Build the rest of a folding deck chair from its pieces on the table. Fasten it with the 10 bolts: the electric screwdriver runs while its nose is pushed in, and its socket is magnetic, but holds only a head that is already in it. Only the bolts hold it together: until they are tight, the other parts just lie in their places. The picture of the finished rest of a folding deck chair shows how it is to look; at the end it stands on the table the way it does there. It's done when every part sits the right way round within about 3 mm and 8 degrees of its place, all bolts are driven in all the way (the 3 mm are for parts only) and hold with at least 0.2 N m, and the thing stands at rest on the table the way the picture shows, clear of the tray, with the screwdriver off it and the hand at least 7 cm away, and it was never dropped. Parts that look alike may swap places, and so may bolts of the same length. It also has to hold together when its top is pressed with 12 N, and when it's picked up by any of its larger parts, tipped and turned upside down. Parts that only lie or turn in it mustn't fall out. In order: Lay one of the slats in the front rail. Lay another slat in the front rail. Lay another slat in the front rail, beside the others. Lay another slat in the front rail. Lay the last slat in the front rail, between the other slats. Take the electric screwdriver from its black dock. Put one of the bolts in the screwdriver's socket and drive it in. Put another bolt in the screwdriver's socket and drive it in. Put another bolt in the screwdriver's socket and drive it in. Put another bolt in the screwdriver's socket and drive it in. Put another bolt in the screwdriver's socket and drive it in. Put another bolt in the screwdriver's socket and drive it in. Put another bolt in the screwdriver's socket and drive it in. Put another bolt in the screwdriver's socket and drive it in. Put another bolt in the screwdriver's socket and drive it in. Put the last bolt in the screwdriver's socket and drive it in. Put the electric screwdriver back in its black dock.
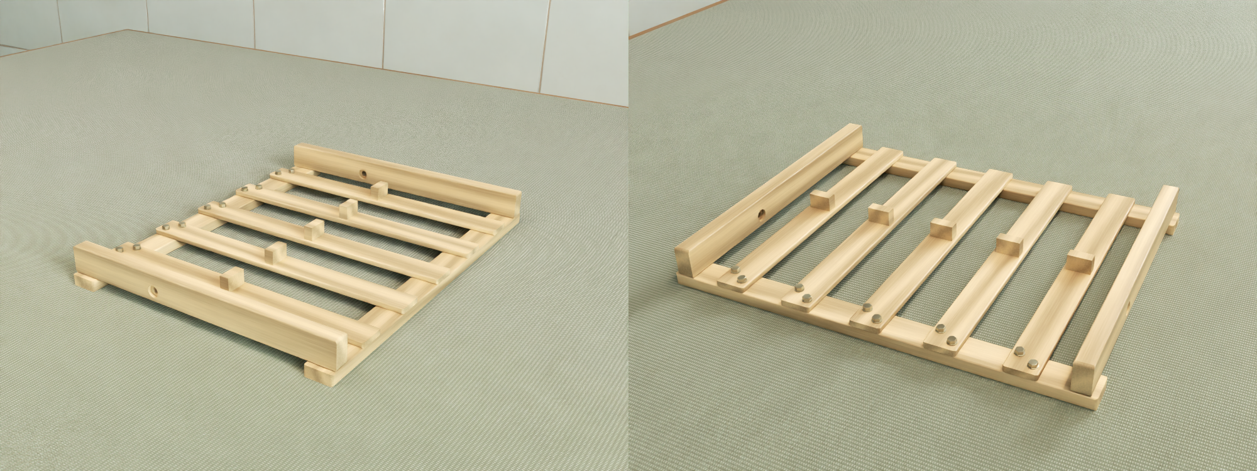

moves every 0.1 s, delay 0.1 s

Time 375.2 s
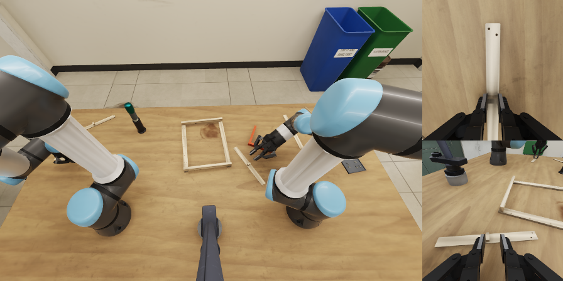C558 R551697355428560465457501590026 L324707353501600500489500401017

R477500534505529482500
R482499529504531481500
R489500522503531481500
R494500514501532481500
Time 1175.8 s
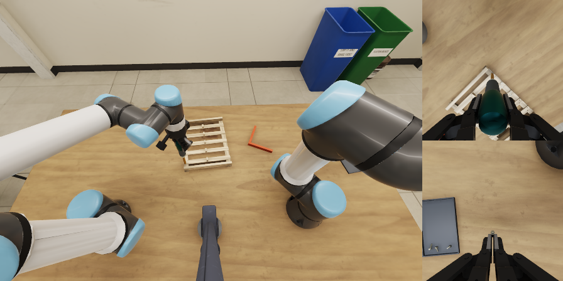C558 R640694355503597476400501493002 L466667348499600499421500561037

R446500509486512502500
R445500510486513503500
R448501511487513503500
R450501512487512504500
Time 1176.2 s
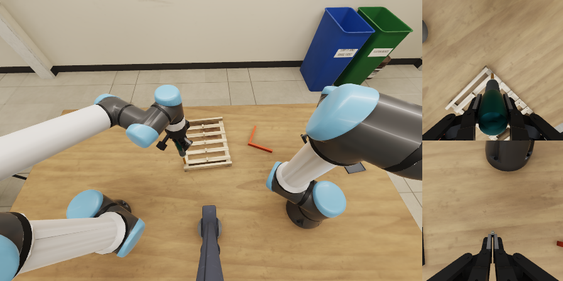C558 R617694359497590457401502511002 L466667348499600499421500561037

R449500511486513505500
R449497511486513505500
R450495511487513505500
R450497511487513506500
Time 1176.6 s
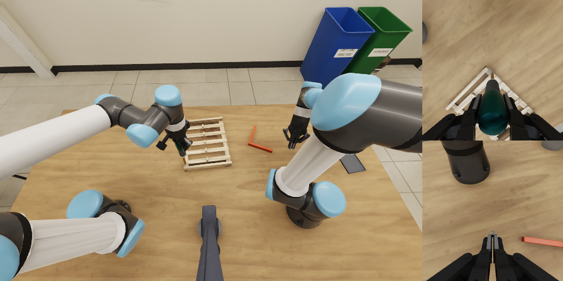C558 R596693364485580442404502527002 L466667348499600499421500561037

R448500511487514507500
R449501510487513508500
R449500511488513508500
R448500511488514508500
